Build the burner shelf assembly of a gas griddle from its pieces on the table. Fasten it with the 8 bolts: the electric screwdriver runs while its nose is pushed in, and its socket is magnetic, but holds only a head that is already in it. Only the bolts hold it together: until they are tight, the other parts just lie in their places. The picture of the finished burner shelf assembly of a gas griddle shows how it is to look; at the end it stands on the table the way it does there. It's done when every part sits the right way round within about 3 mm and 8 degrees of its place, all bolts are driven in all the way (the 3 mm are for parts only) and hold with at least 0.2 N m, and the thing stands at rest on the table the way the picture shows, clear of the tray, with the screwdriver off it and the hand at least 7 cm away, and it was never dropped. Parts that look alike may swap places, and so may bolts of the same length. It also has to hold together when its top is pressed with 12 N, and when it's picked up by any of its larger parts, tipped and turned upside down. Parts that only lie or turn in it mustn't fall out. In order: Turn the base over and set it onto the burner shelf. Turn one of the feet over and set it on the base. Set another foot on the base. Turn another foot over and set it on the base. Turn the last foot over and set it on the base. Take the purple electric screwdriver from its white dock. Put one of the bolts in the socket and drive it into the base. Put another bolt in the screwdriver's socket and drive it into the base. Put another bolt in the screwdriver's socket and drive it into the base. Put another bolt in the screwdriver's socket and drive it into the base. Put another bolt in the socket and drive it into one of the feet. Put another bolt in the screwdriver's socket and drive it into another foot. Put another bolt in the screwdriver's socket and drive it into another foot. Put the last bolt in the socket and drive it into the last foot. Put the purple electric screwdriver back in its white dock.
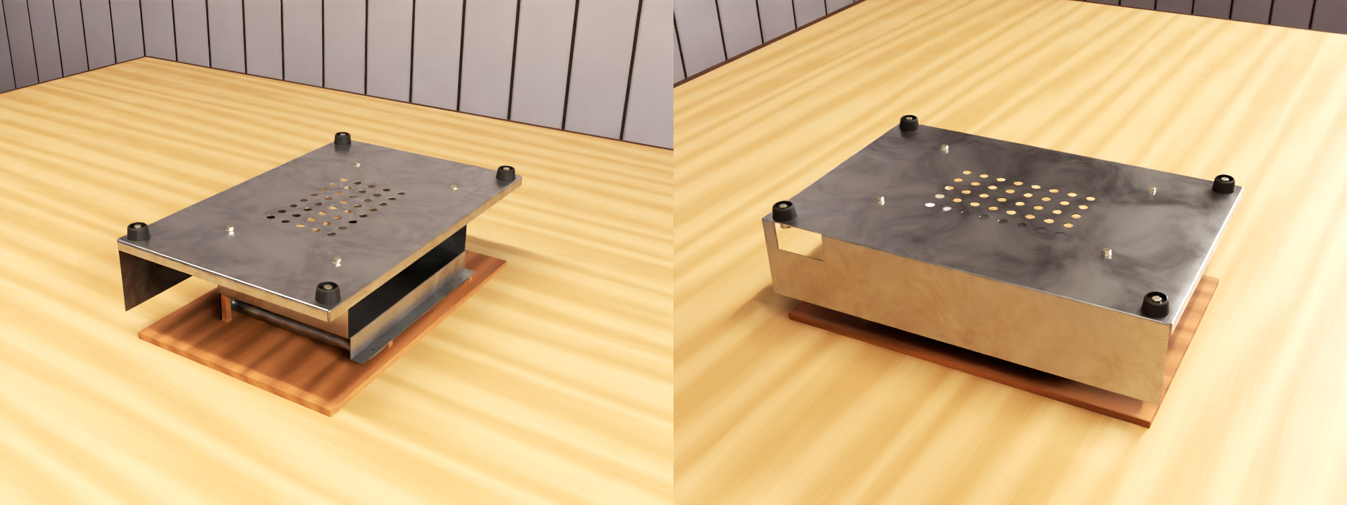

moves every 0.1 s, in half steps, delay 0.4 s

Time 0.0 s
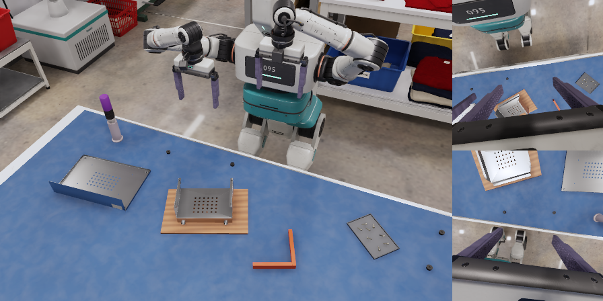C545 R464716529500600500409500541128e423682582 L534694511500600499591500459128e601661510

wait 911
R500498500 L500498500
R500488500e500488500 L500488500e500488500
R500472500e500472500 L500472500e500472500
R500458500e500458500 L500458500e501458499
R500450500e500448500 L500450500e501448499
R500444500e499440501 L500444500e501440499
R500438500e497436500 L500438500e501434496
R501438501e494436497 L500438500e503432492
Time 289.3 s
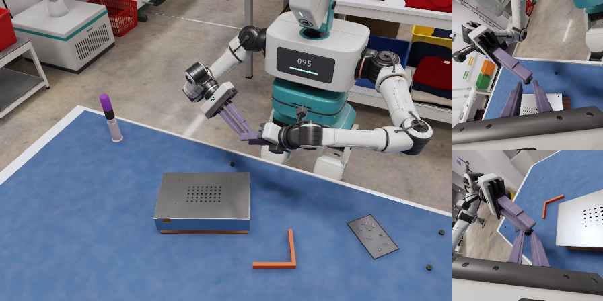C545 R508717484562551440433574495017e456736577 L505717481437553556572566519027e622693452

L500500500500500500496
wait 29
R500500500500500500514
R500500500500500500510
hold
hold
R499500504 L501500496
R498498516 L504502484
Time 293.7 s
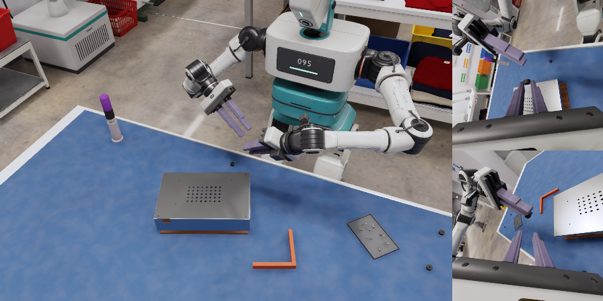C545 R506720491560554441438578507027e455736585 L507722471438562548571570501016e621692452

R481558527552538471497 L490540436428518509500
R481558527552538471500 L493538436429518508500
R484558527552538471507 L493538436429518508500e511498500
R486558528552538471500 L492538438431518510500
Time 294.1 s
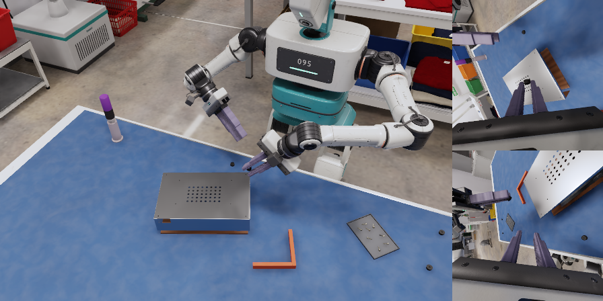C545 R502733497557563447464577552031e456736593 L505732457439576520564563455016e621688452

R486558528552538471500 L493536445436516510500
R486560525551538472500 L496536459450512507500
R487562524547534473500 L499534473467506504500
R490560521538526479500e515508513 L500526486486502503500
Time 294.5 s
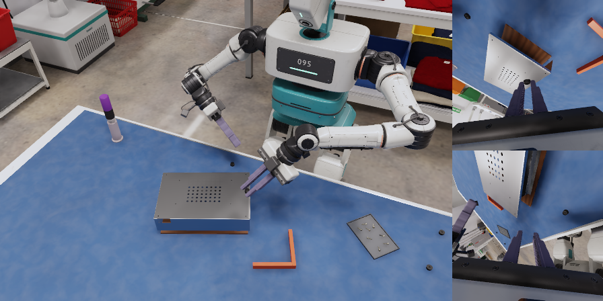C545 R499746503558569457500553585028e456736598 L503741442434574487551531420016e623687452

R494554514526518486500 L500518494496500501500
R500542506511510494500 L501510499
R501528501 L500508500
R500512500501500501500
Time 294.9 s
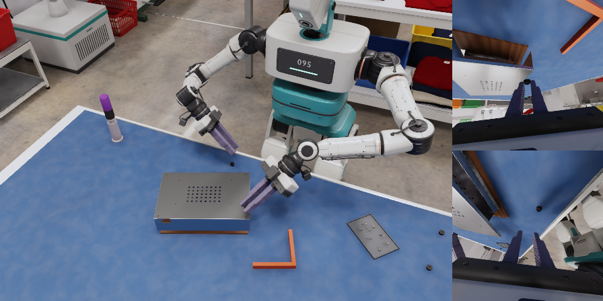C545 R496759509563570467533514593028e457736602 L502749433429562468542501409016e624694452

L500502500
hold
hold
hold
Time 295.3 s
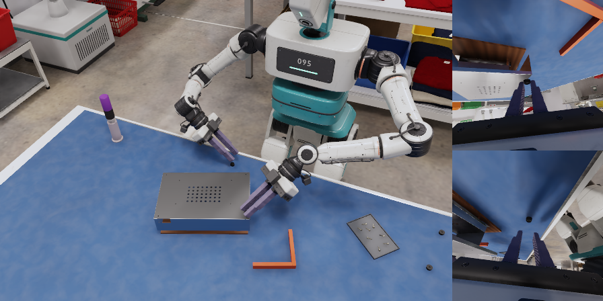C545 R495769511565570470542500591028e460738604 L502752433428561467542499409016e624696453

hold
hold
hold
hold
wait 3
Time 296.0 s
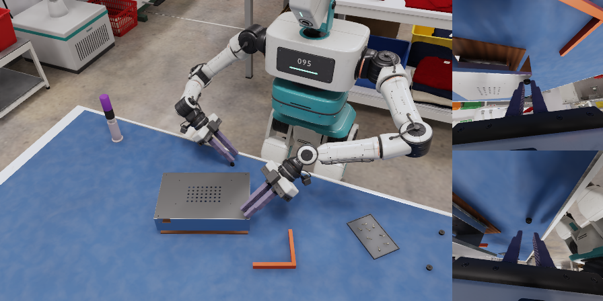C545 R495769511565570471541500591028e460738604 L502752433428561467542499409016e624696453

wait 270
R500506500
R500518500 L500504500
R497528500 L500506500
R497532500 L500506500
R499528501 L500506500
R500520500 L500506500
R501510499 L500504500
R501504499
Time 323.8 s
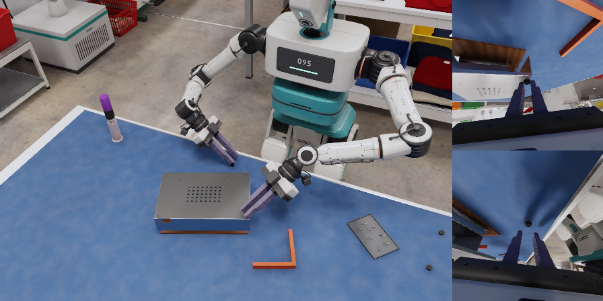C545 R495773511565570471541500591028e460739604 L502753433428561467542499409016e624696453

hold
hold
R500500500500500500485 L500500500500500500515
L500500500500500500510
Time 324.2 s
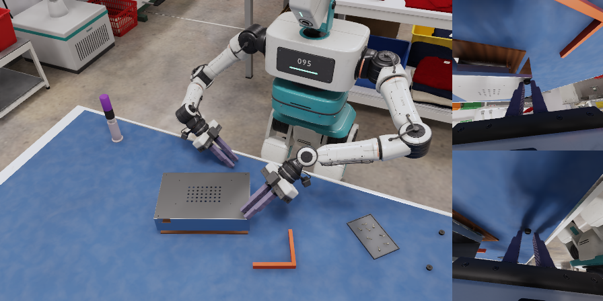C545 R495777511565570471541500591028e462740604 L502754433428561467542499409016e624697453

hold
hold
hold
hold
R499492501500500500496 L500496500
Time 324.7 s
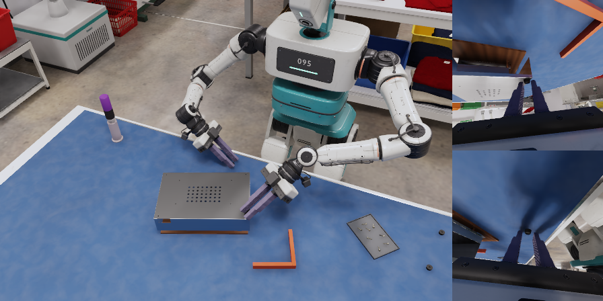C545 R495777511565570471541500591026e462740604 L502754433428561467542499409030e624697453

R499480501 L500484500
R492464497500502500500 L500474500
R477448489500506500500 L500470500
R459440479500510500500 L500476500
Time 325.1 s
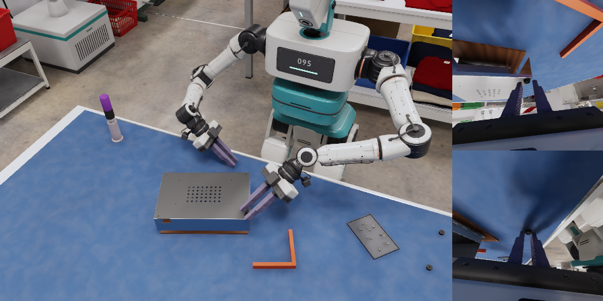C545 R495777511565570471541500591016e462740604 L502754433428561467542499409026e624697453

R438442469499514499500e482486476
R421446460499520499500
R415450457500522500500
R414454456500522500500
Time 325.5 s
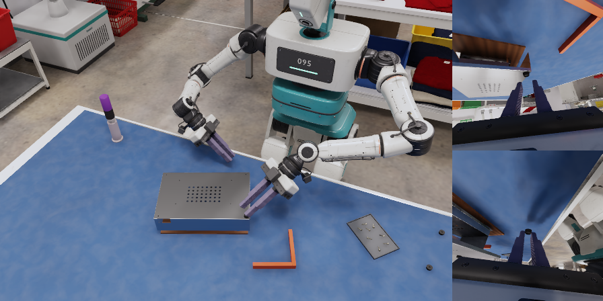C545 R491768509564570469544500590016e459737604 L502749433428561467542499409026e625694452

R415462454500522500500
R415468451499524501500
R411468450499524501500
R407472449501524501500
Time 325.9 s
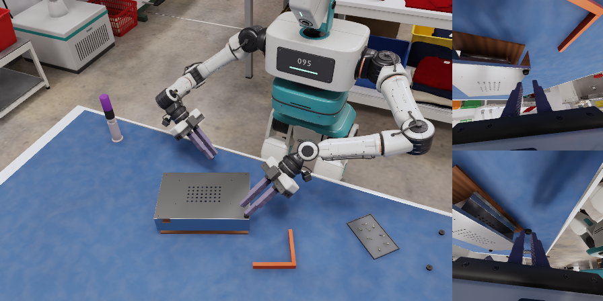C545 R474756500559570460557500582016e454733597 L502748433428561467542499409026e625693452

R406484447501526501500e489484449
R414498450499524501500
R431512459499518501500
R455518471500512503500
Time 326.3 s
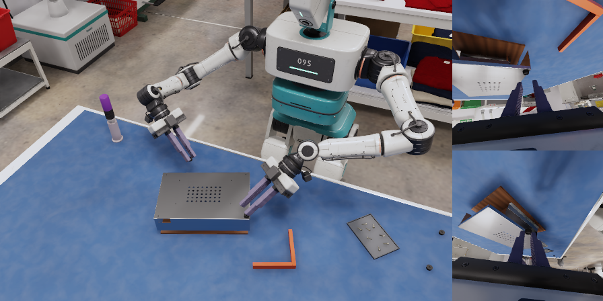C545 R454749489551570450570499571016e450728589 L502748433428561467542499409026e625693452

R480520486
R494518494
R500512500500502500500
R500508500
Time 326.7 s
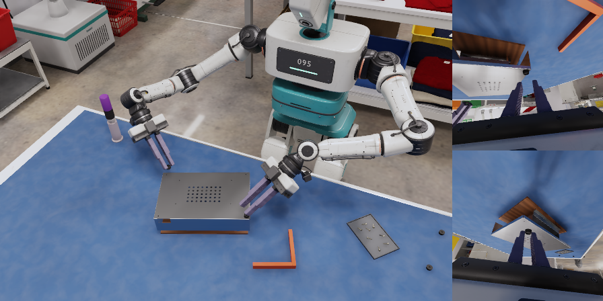C545 R437749479544570443580499560016e448725578 L502748433428561467542499409026e625693452

hold
R501502499
hold
hold
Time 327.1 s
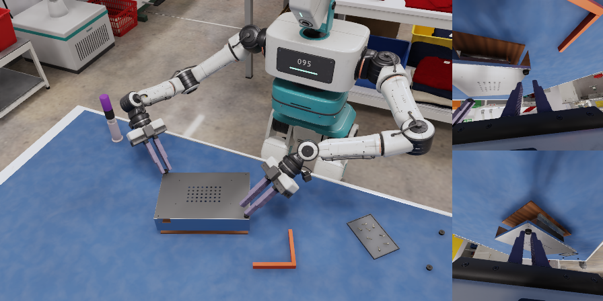C545 R436752478542570442581500558016e449725577 L502748433428561467542499409026e625693452

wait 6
L507504490501498499500
L536516459504486493500
L584536411511468483500
L645556371519450476500
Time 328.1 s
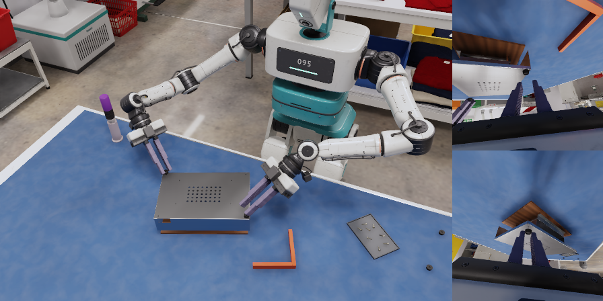C545 R436752478542570442581500558016e449725577 L502748433428561467542499409026e625693452

L703566353527434470500e566482507
L757570361536422468500
L793562393543414469500e585480520
L806552439550412473500
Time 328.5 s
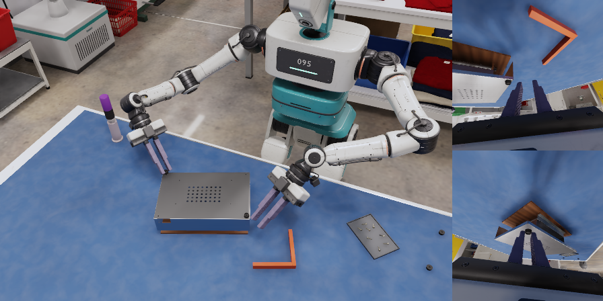C545 R436752478542570442581500558016e449725577 L516754419440569459557500417026e628692452

L793538489552414482500e583482533
Re503502500 L757526530551420489500
L709512555547430496500e565488534
Re500508500 L655504563542444503500
